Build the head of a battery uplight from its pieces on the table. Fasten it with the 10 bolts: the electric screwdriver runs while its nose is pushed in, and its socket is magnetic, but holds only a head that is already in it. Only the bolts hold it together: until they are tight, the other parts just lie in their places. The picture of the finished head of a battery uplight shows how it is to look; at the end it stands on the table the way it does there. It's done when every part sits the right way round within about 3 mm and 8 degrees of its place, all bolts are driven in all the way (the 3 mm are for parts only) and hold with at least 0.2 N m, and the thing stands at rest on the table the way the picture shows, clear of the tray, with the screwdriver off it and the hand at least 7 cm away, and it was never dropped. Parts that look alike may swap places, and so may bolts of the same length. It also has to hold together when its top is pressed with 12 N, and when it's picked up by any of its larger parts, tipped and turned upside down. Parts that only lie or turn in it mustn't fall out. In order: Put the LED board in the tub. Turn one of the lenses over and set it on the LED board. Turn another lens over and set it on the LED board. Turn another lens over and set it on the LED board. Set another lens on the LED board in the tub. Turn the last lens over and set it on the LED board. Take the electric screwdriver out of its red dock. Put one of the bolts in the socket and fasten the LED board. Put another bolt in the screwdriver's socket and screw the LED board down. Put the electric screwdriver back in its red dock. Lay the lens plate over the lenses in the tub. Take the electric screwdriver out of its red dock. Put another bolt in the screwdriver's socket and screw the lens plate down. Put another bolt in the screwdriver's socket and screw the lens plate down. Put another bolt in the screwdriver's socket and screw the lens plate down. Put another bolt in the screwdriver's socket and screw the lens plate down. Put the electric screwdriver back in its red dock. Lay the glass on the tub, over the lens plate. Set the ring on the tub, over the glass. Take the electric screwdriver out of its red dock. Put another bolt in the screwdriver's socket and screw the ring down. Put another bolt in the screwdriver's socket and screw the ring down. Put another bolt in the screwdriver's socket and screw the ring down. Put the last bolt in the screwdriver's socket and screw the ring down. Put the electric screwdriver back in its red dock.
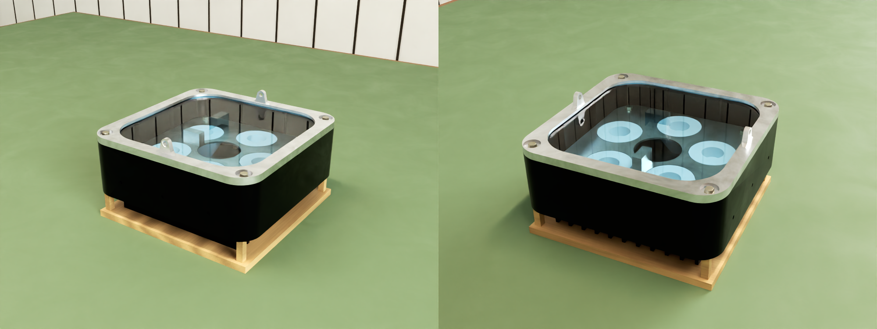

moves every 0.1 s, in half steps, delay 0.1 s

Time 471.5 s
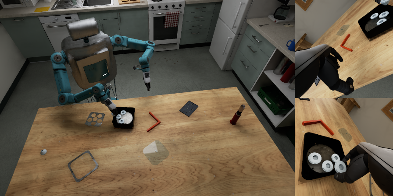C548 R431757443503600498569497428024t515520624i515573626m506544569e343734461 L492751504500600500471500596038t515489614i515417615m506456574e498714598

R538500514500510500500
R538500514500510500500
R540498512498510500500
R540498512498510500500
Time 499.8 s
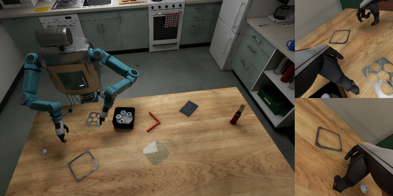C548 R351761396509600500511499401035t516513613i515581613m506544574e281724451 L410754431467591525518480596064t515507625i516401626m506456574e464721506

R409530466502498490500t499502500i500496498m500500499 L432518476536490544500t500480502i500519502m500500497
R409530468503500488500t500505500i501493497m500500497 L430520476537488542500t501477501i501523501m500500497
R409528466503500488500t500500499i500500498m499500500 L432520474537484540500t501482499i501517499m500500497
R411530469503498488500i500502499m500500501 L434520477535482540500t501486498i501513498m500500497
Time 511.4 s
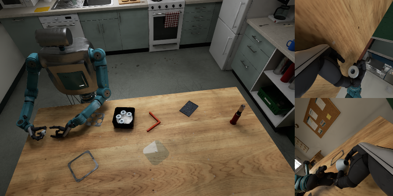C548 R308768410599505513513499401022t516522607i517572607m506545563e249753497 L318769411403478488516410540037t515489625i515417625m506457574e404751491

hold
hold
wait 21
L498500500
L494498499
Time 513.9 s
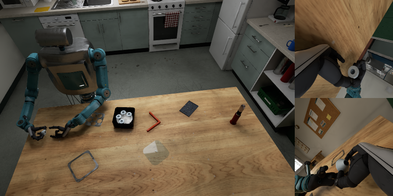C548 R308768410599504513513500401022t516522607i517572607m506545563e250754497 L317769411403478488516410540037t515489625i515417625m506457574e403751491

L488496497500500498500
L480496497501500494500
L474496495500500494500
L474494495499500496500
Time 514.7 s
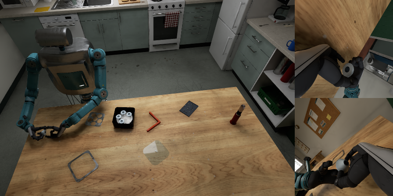C548 R308768410599504513513500401022t516522607i517572607m506545563e250754497 L309767409402482488512409540037t515489625i515417625m506457574e398749487

Rt501509497 L494498499
hold
L500500500
hold
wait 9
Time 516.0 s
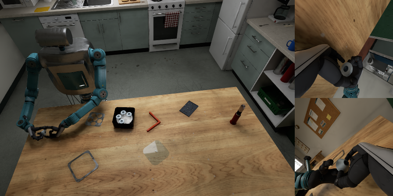C548 R308768410599504513513500401022t516522607i517572607m506545563e250754497 L307767409402482488512409540037t515489625i515417625m506457574e399748485

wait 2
Lt500497500i500503500
Lt500495500i500505500
L502502499
Lt500496500i500505500
Lt500497500i500505500
Lt500496500i500505500
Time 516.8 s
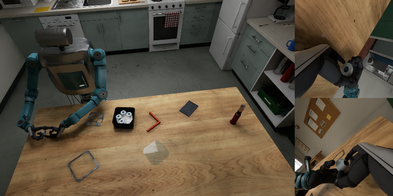C548 R308768410599504513513500401022t516522607i517572607m506545563e250754497 L308767409402482488512409540030t515484625i515422626m506457574e399748485

Lt500496500i500506500
Lt500495500i500506500
Lt500495500i500501500
Lt500496499i501504499m500500499
Li501505499m500500497
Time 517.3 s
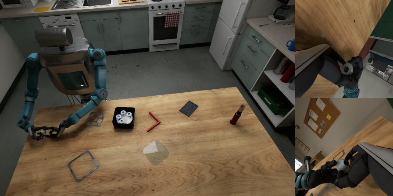C548 R308768410599504513513500401022t516522607i517572607m506545563e250754497 L308767409402482488512409540024t515480625i515426626m506457574e399748485

Lt500495499i500508499
Li500507499m500500497
Lm500500497
hold
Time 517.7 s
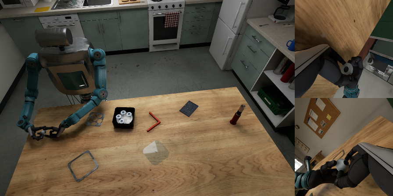C548 R308768410599504513513500401022t516522607i517572607m506545563e250754497 L308767409402482488512409540023t515480625i515428626m506456571e399748485

hold
Lm500500499
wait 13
Rt501508497
Rt500504498i500496499
Rt499500500i500500501
Rt500499500i500501500
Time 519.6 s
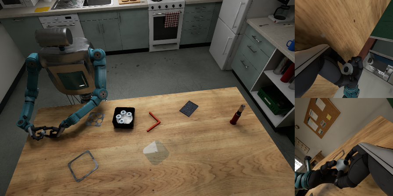C548 R308768410599505513513500401022t517522607i517572607m506545563e250754497 L308767409402482488512409540023t515480625i515428626m506456568e399748485

Rt500498500i500502500
Rt500497500i500503499
Rt499496500i499504500
Rt498491506i498508507m500499505
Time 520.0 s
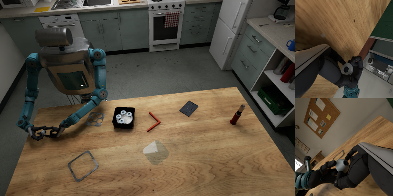C548 R308768410599505513513500401025t516520607i517574607m506545563e250754497 L308767409402482488512409540023t515480625i515428626m506456568e399748485

Rt499492507i499506506m500498507
Ri499505506m500498508
Rt500498502m500500506
Rm500501504
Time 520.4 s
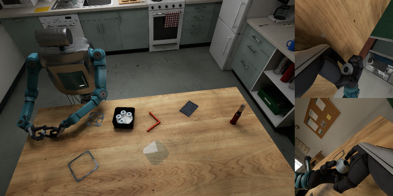C548 R308768410599504513513500401037t515511613i515582614m506543570e250754497 L308767409402482488512409540023t515480625i515428626m506456568e399748485

Ri500501500
hold
Rm500500501
hold
hold
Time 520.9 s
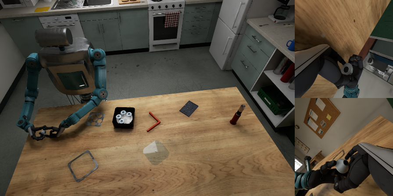C548 R308768410599504513513500401038t515511614i515584615m506544574e250754497 L308767409402482488512409540023t515481625i515428626m506456568e399748485

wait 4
R496500499
R488500499
R474498495
R464496495
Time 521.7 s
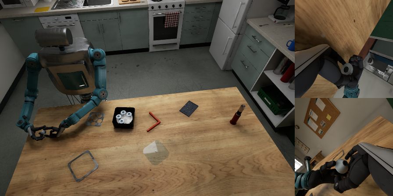C548 R307768410599504513513500401038t515511614i515584615m506544574e249754497 L308767409402482488512409540023t515481625i515428626m506456568e399748485

R460490494
R462482494
R474460495500500502500
R486438498499500504500e460478504
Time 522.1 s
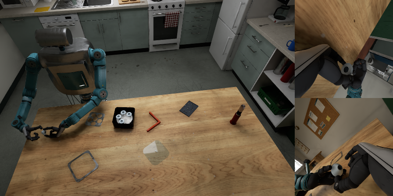C548 R298766409599504513513500401038t515511614i515584615m506544574e246752496 L308767409402482488512409540023t515481625i515428626m506456568e399748485

R489436501497498514500
R488448505495494526500
R485464509494494540500
R485480511491492549500
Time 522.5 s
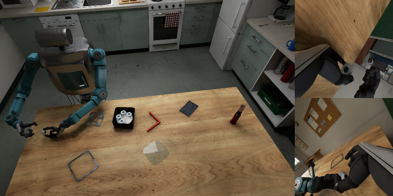C548 R296754409598516514515499401038t515511614i515584615m506544574e236745497 L308767409402482488512409540023t515481625i515428626m506456568e399748485

R482488512490490553500
R481492510488490555500
R481492512488490557500
R484490514488490557500
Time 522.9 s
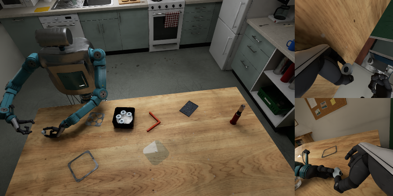C548 R291752412583553518521500402038t515511614i515584615m506544574e223731495 L308767409402482488512409540023t515481625i515428626m506456568e399748485

R484490513486490556500
R482492512484490556500
R484492513482490555500
R486492515482490553500
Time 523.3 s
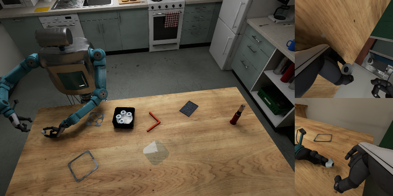C548 R286752415552584515528500404038t515511614i515584615m506544574e217719492 L308767409402482488512409540023t515481625i515428626m506456568e399748485

R486494515482490553500
R486498513483490551500
R491498510486492540500
R494498507489494528500
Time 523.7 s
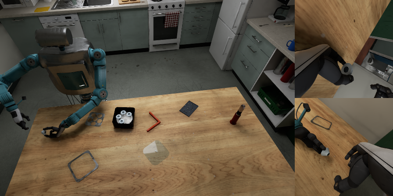C548 R282751417514599506535500406038t515511614i515584615m506544574e217715489 L308767409402482488512409540023t515481625i515428626m506456568e399748485

R497498503494496515500
hold
R500500500500500502500
hold
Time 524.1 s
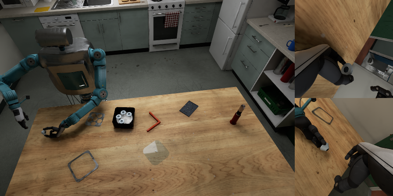C548 R280750418501600501538500407038t515511614i515584615m506544574e217715487 L308767409402482488512409540023t515481625i515428626m506456568e399748485

hold
hold
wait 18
L506500501500502500500
L517498504496508499500
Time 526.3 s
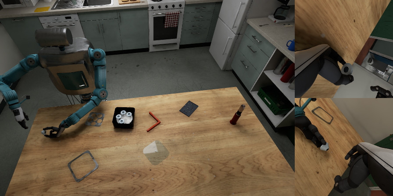C548 R280751418500600500538500407038t515511614i515584615m506544574e217715487 L308767409402482489512409540023t515481625i515428626m506456568e399748485

L538496506491516496500
L560496507483524494500
L576494509479532493500
L582490511477536492500
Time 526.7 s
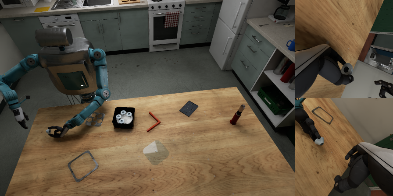C548 R280751418500600500538500407038t515511614i515584615m506544574e217715487 L318767411401485504515412546023t515481625i515428626m506456568e404747485

L584490511476536490500
L584492511474534489500
L584492511474534489500
L583490513474534487500
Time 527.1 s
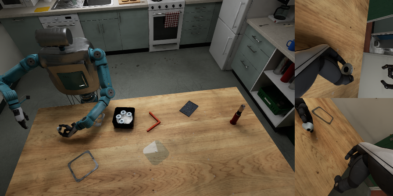C548 R280751418500600500538500407038t515511614i515584615m506544574e217715487 L336765415405496531522421557023t515480625i515428626m506456568e414743482

L585492516474534487500
L583492513474532487500e542468488
L583490513473530485500
L583490515473530485500
